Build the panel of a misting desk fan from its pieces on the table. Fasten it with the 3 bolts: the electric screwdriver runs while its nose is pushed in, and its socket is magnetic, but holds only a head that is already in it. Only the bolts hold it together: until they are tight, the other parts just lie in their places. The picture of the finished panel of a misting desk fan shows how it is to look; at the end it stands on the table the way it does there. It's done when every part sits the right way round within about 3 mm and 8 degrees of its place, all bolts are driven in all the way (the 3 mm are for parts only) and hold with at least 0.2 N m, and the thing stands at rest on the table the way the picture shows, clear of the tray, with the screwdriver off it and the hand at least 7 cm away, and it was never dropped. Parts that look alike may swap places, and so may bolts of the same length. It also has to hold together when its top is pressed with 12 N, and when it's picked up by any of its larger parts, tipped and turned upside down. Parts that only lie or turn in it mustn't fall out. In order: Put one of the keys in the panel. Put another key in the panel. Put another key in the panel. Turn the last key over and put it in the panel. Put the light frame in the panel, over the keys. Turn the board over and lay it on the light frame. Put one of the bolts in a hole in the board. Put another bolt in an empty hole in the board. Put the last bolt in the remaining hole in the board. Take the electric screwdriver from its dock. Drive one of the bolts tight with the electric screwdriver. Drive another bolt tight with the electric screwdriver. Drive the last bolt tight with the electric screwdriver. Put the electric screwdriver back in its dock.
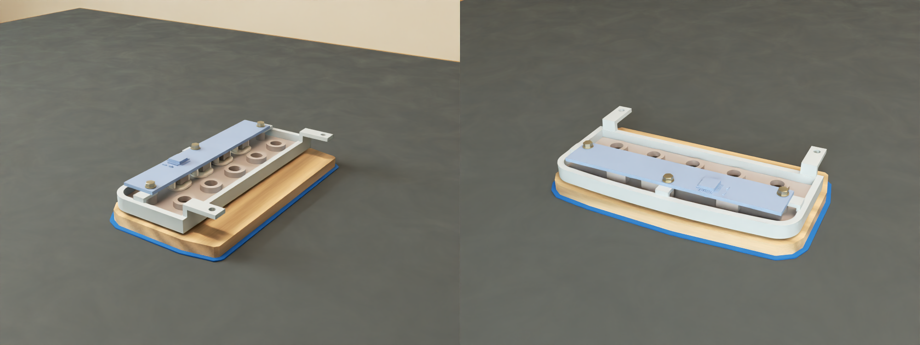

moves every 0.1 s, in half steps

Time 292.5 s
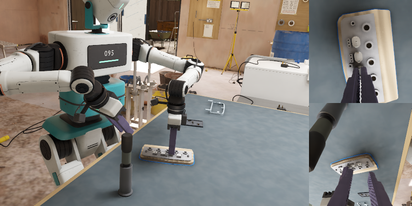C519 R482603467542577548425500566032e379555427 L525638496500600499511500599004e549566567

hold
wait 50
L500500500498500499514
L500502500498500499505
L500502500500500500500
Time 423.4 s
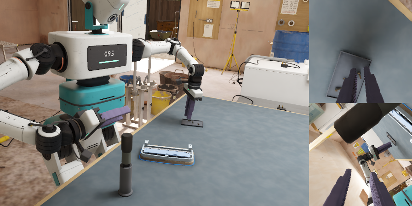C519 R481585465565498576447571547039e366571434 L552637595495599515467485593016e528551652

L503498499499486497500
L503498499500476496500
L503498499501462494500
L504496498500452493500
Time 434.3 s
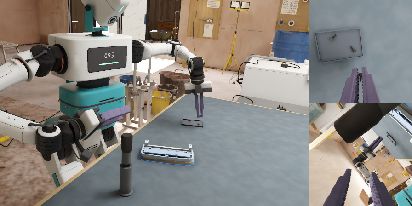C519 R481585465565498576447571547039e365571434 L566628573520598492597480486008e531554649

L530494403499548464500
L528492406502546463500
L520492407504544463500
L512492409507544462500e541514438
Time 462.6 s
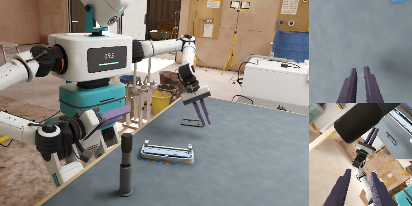C519 R481585465565498576447571547039e365571434 L569627551542590489410543509015e546544629

L485506580534546521500
L480506582533548523500
L474506580529548525500
L468504581526548526500
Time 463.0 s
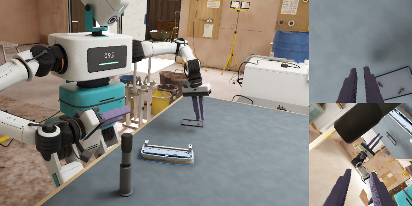C519 R481585465565498576447571547039e365571434 L564628569522597498415520549015e537550642

L465502582524548526500
L465502582523550528500
L467502583520550529500
L468506579517546529500
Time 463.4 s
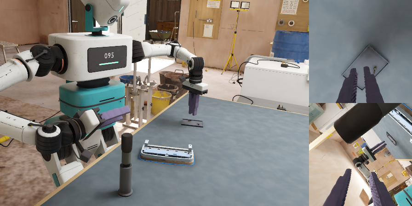C519 R481585465565498576447571547039e365571434 L556629587502600508438495578015e529556651

L473520563513538525500
L483534543508526517500
L492536521505512508500
L499528506503504502500
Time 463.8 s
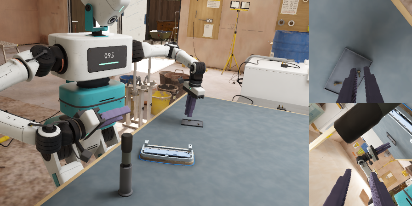C519 R481585465565498576447571547039e365571434 L552635595493599513452485587015e526558654

L499514502
L500504500500500500500
hold
hold
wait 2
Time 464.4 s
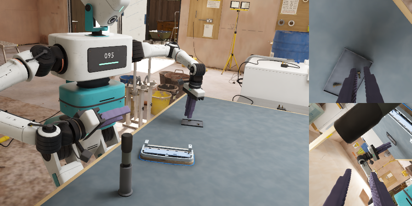C519 R481585465565498576447571547039e365571434 L552636595493599514452485587015e527557653

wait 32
L500502500
L502516501
L503528502
L504528500
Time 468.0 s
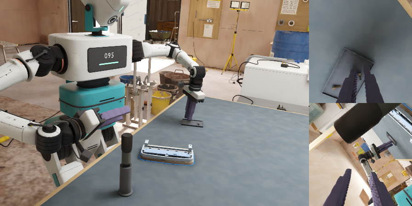C519 R481585465565498576447571547039e365571434 L553640595493599514452485587015e527557653

L502522501
L500512500
hold
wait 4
L500500500500500500485
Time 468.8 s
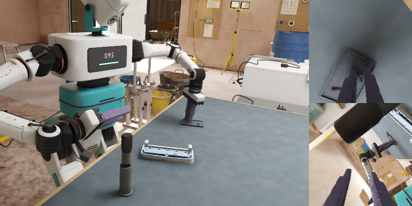C519 R481585465565498576447571547039e365571434 L553642595493599514452485587015e528557652

hold
hold
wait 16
L500498500
L500484500
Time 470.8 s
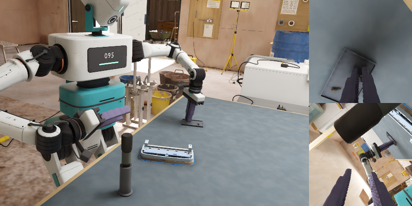C519 R481585465565498576447571547039e365571434 L553642595493599514452485587008e528557652

L498466499
L491446485497498505500
L482434468493498512500
L466446441487498520500
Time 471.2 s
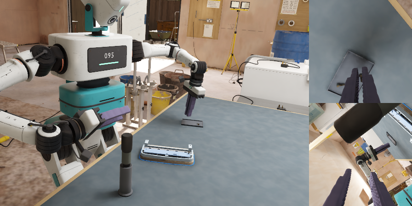C519 R481585465565498576447571547039e365571434 L551631591490599510452486587008e527556652

L451470416482496529500
L442488400477496533500
L440494396474496534500
L440494396474496534500
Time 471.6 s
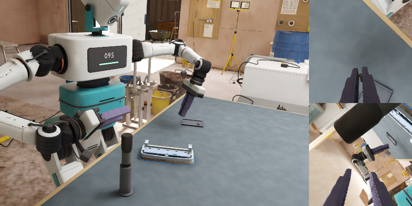C519 R481585465565498576447571547039e365571434 L539627571467594495453488588008e536552644

L441492398476494535500
L441492398476494535500
L443492399474496534500e533492447
L445488400474496534500
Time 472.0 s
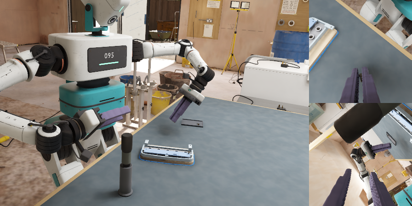C519 R481585465565498576447571547039e365571434 L528625551447583481453491588008e544550633

L446484401477494533500
L444484401477494533500
L446486401476494535500
L448486402476494535500e521532435
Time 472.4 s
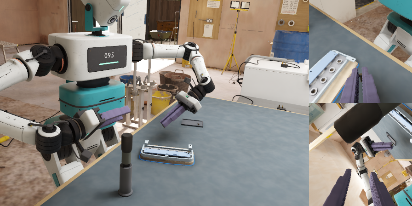C519 R481585465565498576447571547039e365571434 L514621527427559465453494588008e550554619

Re500502500 L450488403476494535500
L450492403477494533500e513552430
L451494404477496533500
L461512422481496526500
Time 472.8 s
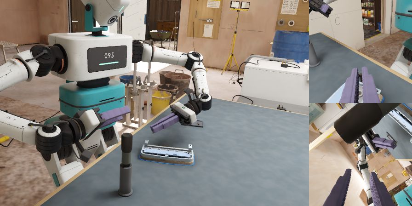C519 R481585465565498576447571547039e365571434 L503618506416532456452496588008e553565603

L475542449487496518500
L488548474
L494540491498498503500
L497524498
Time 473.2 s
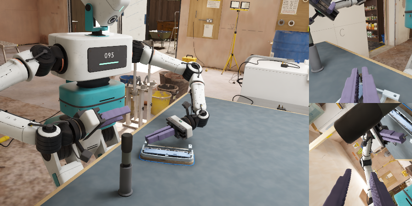C519 R481585465565498576447571547039e365571434 L499627498415522453451498587008e552576596

hold
hold
L502500501501500498500
hold
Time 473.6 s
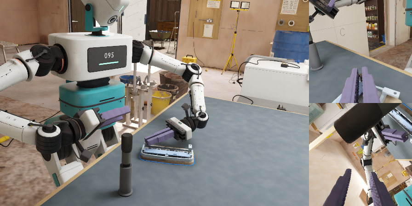C519 R481585465565498576447571547039e365571434 L499628498415522452451497587008e551576596

hold
hold
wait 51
L498504499502500501500
L497512501505500503500
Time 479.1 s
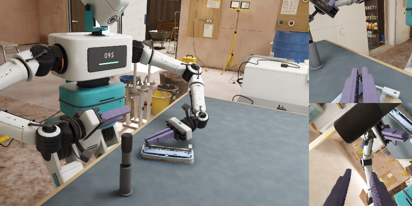C519 R481585465565498576447571547039e365571434 L499628498415522453451496587008e551576595

L497516501506500501500e501500491
L500514500
L500510500502500501500
hold
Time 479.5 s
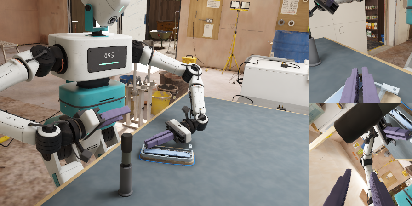C519 R481585465565498576447571547039e365571434 L499631498415523453451494587008e551577594

L500502500
hold
hold
hold
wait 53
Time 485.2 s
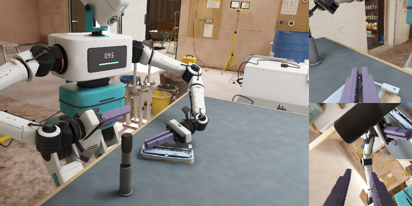C519 R481585465565498576447571547039e365571434 L499631498415523453451494587008e551577594

L500504500
L500506500
L500508500
L500506500500500500514
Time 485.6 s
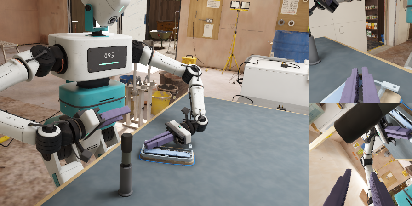C519 R481585465565498576447571547039e365571434 L499632498415522453451493587008e551578593

L500504500500500500507
hold
hold
hold
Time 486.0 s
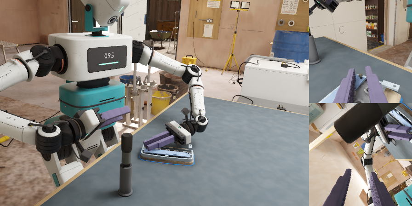C519 R481585465565498576447571547039e365571434 L499633498415522453451494587022e551578593

hold
hold
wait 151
L500496500
L500478500
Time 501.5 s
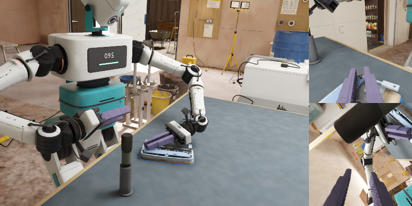C519 R481585465565498576447571547039e365571434 L499632498414522453451493587015e551578593

L502460504504498498500
L517452522515496495500
L534456544527494491500e514426546
L549478566538490488500
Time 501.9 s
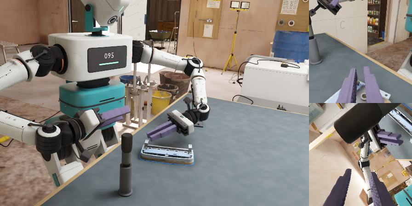C519 R481585465565498576447571547039e365571434 L503623503417531453448486584015e553567601

R500500500 L558500581549488486500
L562510586550484484500
L563512584548482483500e488440556
Re500498500 L565512585548478483500e483454558
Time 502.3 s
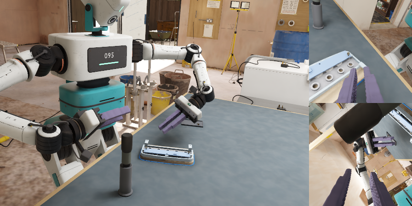C519 R481584465565498576447571547039e366570434 L516624521428556459435465567015e552553615

L567512586548476483500e478474562
L566514591547474482500e472494567
L568512594544472478500
L568512594543470477500
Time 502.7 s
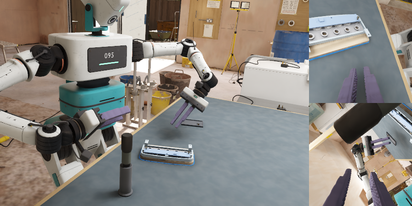C519 R481585465565498576447571547039e365571434 L530627541445578469418457538015e546549630

L569508590541470476500
L568506587539468475500
L567506589536464476500
L569508590533464473500
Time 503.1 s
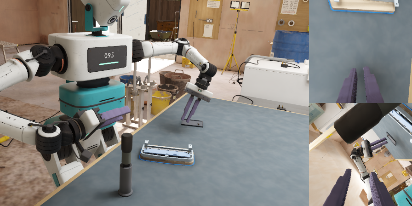C519 R481585465565498576447571547039e365571434 L545628560467593481406467504015e538550641

L569508590532464471500
L569506590528462470500
L565508585525464471500
L551522569519470477500
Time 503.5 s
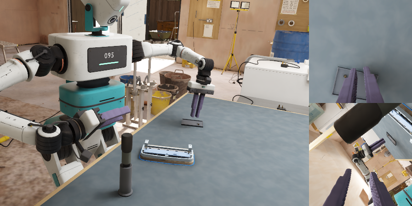C519 R481585465565498576447571547039e365571434 L560629580492600495405490472015e531555650

L535536550513480482500
L520536529507490488500
L509530512
L503516502
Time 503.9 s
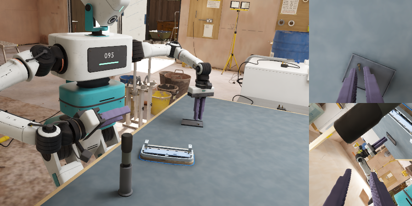C519 R481585465565498576447571547039e365571434 L565637587501600500407501462015e528556652

hold
L500500500500500500500
hold
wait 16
L500504500
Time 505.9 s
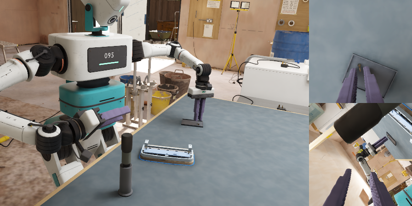C519 R481585465565498576447571547039e365571434 L565637587501600500407501462015e528556652

L502518501500502500500
L502528501
L502528501500502500500
L500522500
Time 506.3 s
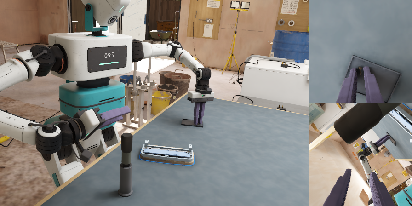C519 R481585465565498576447571547039e365571434 L565643587500600501407501464015e530556651

L501512498
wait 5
L500504500500500500485
hold
hold
